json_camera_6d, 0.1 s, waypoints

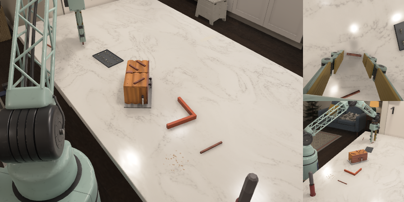R -388 -371 1627, 0 76 65, 23 64 -74, 67. Base. Camera 822, 0 -76 -65
{"arm": {"position": [-0.388, -0.371, 1.627], "rotation": [0.973, -0.151, 0.176, 0.232, 0.636, -0.736], "gripper": 0.067}, "base": [0.000, 0.000, 0.000]}

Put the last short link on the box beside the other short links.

{"arm": {"position": [-0.389, -0.363, 1.632], "rotation": [0.972, -0.158, 0.175, 0.235, 0.635, -0.736], "gripper": 0.061}, "base": [0.000, 0.000, 0.000]}
